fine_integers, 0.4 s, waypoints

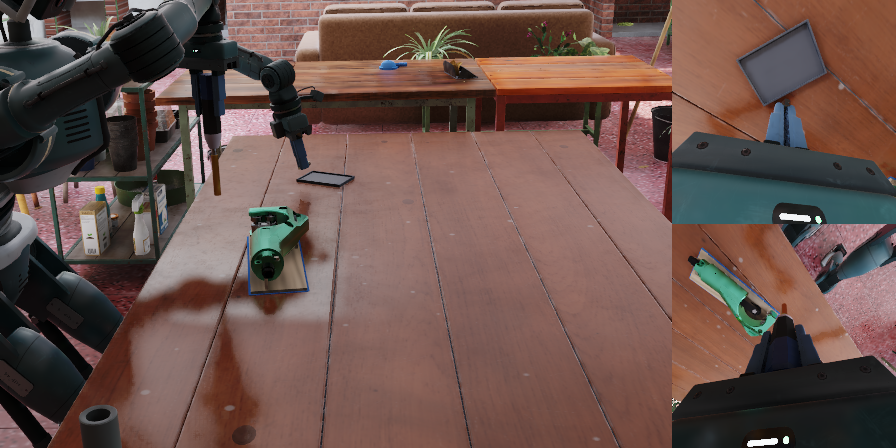R 357 0 262, 0 0 -100, -88 47 -1, 31. L 495 368 52, 22 5 -97, 40 -91 4, 4. Base. Camera 631 -1541 591, -3 94 -34, 100 2 -2
35686,-18,26159,-16222,26873,-73,3142,49453,36781,5171,-30488,-6502,-3614,367,0,0,0

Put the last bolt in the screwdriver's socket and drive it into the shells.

33077,-171,26472,-16194,26918,-46,0,47740,31895,5402,-30991,-3155,-6809,0,0,-25,-1
